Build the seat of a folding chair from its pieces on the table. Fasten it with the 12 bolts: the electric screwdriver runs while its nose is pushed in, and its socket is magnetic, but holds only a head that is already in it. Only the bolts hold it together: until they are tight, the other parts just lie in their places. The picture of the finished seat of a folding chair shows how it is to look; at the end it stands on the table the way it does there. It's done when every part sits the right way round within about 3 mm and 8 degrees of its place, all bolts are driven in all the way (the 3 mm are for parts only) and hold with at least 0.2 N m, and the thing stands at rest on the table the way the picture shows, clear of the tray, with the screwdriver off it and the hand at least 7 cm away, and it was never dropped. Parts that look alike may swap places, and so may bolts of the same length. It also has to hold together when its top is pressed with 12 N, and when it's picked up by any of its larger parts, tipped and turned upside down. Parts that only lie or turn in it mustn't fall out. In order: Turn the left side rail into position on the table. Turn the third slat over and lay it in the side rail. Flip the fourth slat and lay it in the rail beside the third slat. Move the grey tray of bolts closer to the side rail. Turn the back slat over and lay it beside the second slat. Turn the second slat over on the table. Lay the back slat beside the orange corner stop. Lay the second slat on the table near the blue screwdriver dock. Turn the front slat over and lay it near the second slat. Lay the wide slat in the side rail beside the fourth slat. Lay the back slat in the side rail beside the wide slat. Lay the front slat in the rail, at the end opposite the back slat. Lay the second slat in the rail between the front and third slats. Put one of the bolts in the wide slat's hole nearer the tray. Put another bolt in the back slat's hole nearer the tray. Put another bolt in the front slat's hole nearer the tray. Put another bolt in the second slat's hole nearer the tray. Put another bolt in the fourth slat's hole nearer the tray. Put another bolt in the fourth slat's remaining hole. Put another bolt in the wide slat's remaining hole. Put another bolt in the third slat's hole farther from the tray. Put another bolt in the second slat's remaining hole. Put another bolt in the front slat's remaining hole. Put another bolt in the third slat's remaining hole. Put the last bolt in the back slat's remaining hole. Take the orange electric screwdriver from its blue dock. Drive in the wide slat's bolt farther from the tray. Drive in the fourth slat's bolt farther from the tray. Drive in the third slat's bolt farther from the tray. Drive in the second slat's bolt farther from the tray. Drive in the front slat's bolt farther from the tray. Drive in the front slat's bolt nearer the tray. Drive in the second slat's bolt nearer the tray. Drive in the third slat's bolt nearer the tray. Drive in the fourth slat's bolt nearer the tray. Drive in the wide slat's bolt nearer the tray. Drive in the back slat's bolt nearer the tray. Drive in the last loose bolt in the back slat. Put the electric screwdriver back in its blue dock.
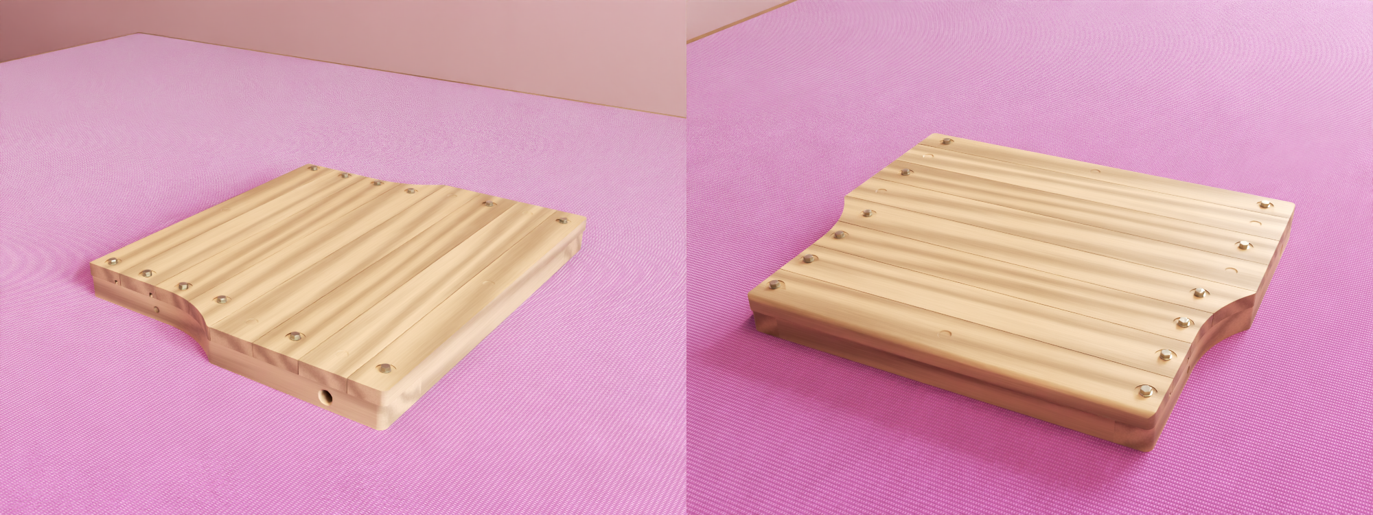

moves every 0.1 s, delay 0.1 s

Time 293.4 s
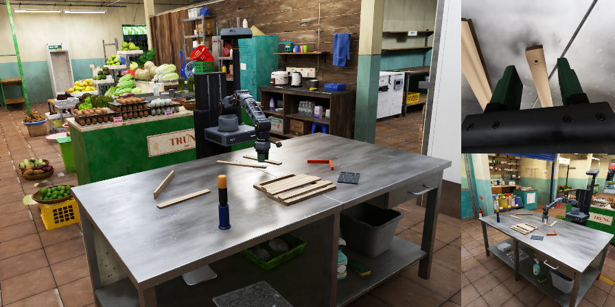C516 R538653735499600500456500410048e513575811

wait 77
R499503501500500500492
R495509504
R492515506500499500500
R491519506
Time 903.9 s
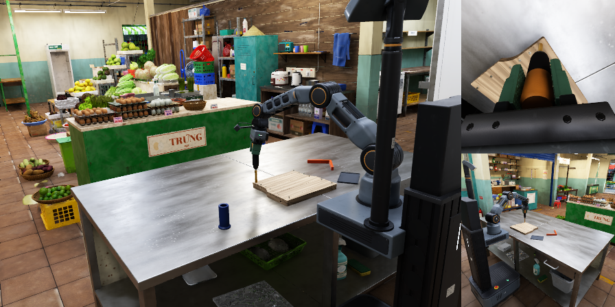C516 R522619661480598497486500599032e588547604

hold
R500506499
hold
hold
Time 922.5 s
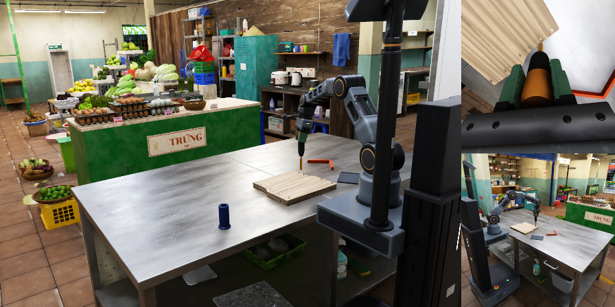C516 R580614689480598497486500599032e613541613

hold
hold
hold
hold
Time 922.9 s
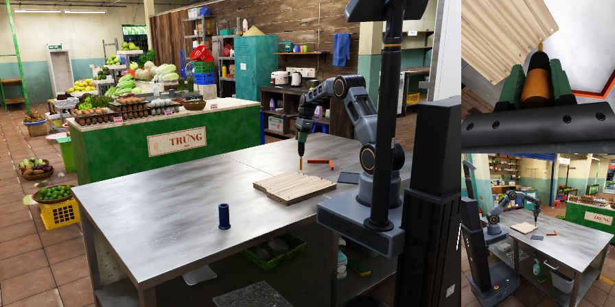C516 R580614689480598497486500599032e613541613

hold
hold
hold
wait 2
R497499500
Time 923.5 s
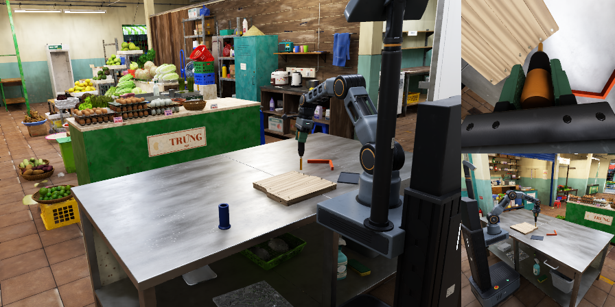C516 R580614689480598497486500599032e613541613

R493500500
R492501500
R495502500
R498502500
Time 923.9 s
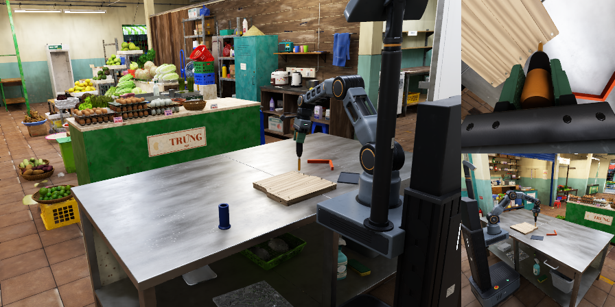C516 R578615689480598497486500599032e612542613

R499503500
R500503501
R500503501
R500503500
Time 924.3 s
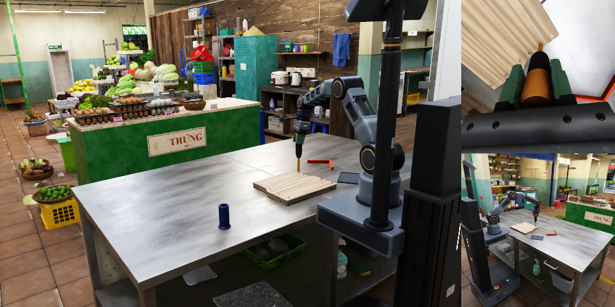C516 R577617689480598497486500599032e612542614

R500504499
R500505499
R501506500
R501507500
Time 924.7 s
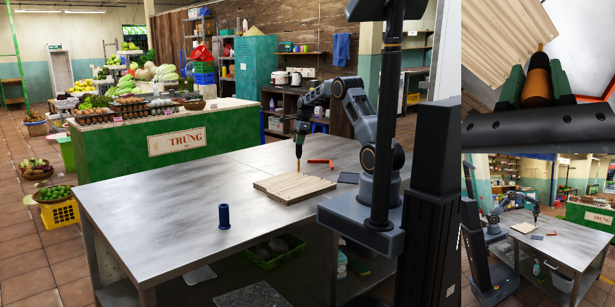C516 R577617689480598497486500599032e612542614

R500508500
hold
R498507499
hold
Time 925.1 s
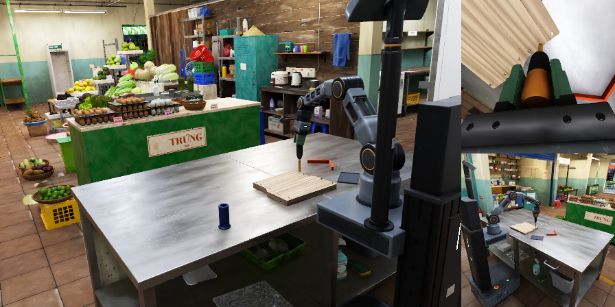C516 R578618689482598497486501599032e612543614

hold
R500508501
hold
hold
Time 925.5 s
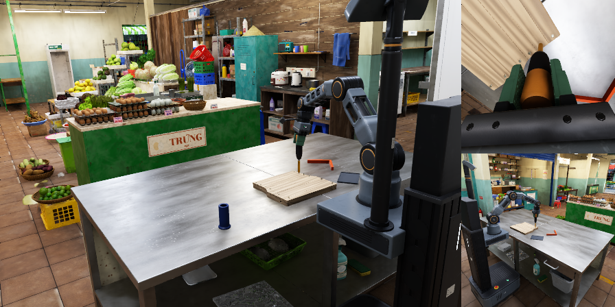C516 R577618689480598497486500599032e612543614

hold
hold
hold
hold
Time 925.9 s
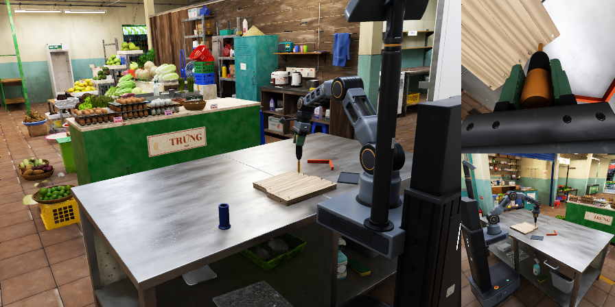C516 R577618689480598497486500599032e612543614

hold
hold
hold
hold
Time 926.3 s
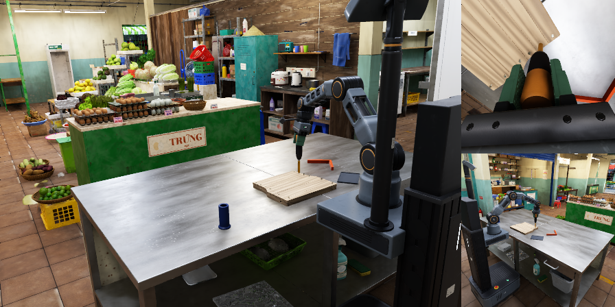C516 R577618689480598497486500599032e612543614

R500505500
hold
R500505500
hold
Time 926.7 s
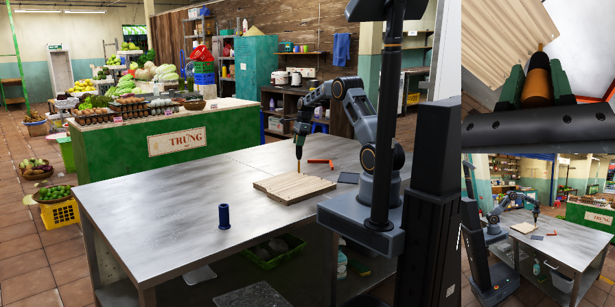C516 R578619689480598497486500599032e612543614

hold
R500506500
hold
hold
